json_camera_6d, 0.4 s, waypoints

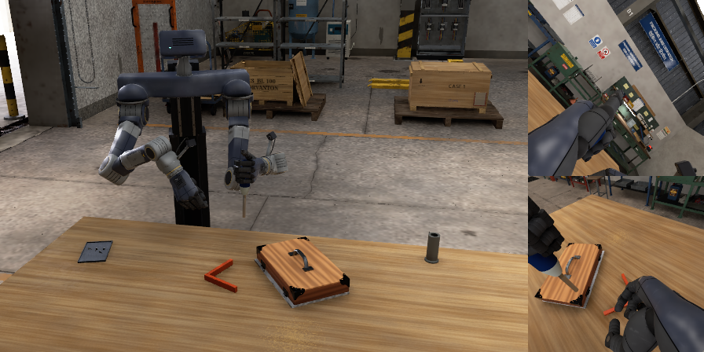R -194 89 1795, 52 57 63, 27 60 -76, 4, tips 17 33 106, 19 61 108, 6 44 74, -10 40 66, -21 39 59. L -119 -37 1728, -96 -2 -28, -27 -21 94, 0, tips 64 -96 80, 22 -38 74, 5 -36 74, -11 -34 73, -29 -45 76. Base. Camera 946, -1 -93 -35
{"right": {"position": [-0.194, 0.089, 1.795], "rotation": [0.812, -0.562, -0.157, 0.266, 0.595, -0.758], "gripper": 0.004, "thumb": [0.017, 0.033, 0.106], "index": [0.019, 0.061, 0.108], "middle": [0.006, 0.044, 0.074], "ring": [-0.010, 0.040, 0.066], "little": [-0.021, 0.039, 0.059]}, "left": {"position": [-0.119, -0.037, 1.728], "rotation": [0.075, -0.977, -0.199, -0.270, -0.212, 0.939], "gripper": 0.000, "thumb": [0.064, -0.096, 0.080], "index": [0.022, -0.038, 0.074], "middle": [0.005, -0.036, 0.074], "ring": [-0.011, -0.034, 0.073], "little": [-0.029, -0.045, 0.076]}, "base": [0.000, 0.000, 0.000]}

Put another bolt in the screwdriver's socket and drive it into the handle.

{"right": {"position": [-0.250, 0.120, 1.823], "rotation": [0.856, -0.461, 0.234, 0.414, 0.342, -0.844], "gripper": 0.004, "thumb": [0.017, 0.033, 0.106], "index": [0.018, 0.060, 0.108], "middle": [0.006, 0.044, 0.074], "ring": [-0.010, 0.040, 0.066], "little": [-0.021, 0.039, 0.059]}, "left": {"position": [-0.163, -0.060, 1.737], "rotation": [0.096, -0.976, -0.196, -0.204, -0.212, 0.956], "gripper": 0.000, "thumb": [0.064, -0.096, 0.080], "index": [0.022, -0.039, 0.068], "middle": [0.005, -0.039, 0.067], "ring": [-0.011, -0.037, 0.066], "little": [-0.029, -0.045, 0.074]}, "base": [0.000, 0.000, 0.000]}
